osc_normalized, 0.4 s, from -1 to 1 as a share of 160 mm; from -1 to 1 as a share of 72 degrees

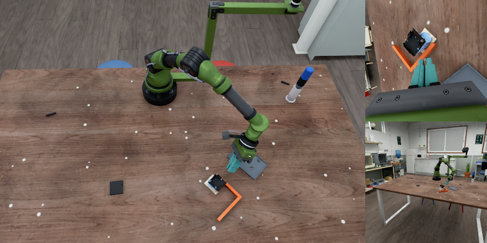R 437 284 77, 43 -35 -83, -90 -9 -43, 6. Camera 773 56 1013, -51 4 -86, 4 100 2

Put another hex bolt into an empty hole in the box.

[0.146, -0.112, 0.046, -0.163, 0.209, 0.336, 0.86]
